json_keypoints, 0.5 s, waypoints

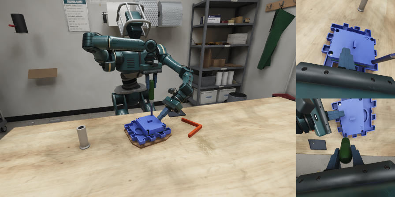R 472 -75 241, 0 0 -100, 2 -100 0, 30. L 566 -76 91, 1 -79 -61, -100 -1 0, 0. Base. Camera 1174 -435 466, -84 41 -35, 44 90 -2
{"right": {"points": [472.0, -74.9, 361.5, 471.3, -50.2, 241.4, 472.3, -100.4, 241.6]}, "left": {"points": [565.6, 19.1, 165.0, 556.4, -75.7, 91.2, 576.4, -75.5, 91.3]}, "base": [0.0, 0.0, 0.000]}

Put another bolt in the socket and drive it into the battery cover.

{"right": {"points": [471.6, -74.6, 364.9, 471.5, -64.8, 244.8, 471.9, -84.8, 244.9]}, "left": {"points": [565.4, 19.2, 164.3, 556.2, -75.6, 90.5, 576.2, -75.4, 90.6]}, "base": [0.1, 0.1, 0.000]}
